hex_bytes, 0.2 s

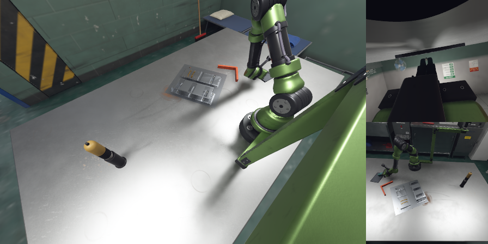R 507 496 685, 69 42 59, -64 -1 77, 6. Camera 531, 0 85 52, 100 0 0

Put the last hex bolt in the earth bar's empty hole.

7F48B670297F8C48D7F70
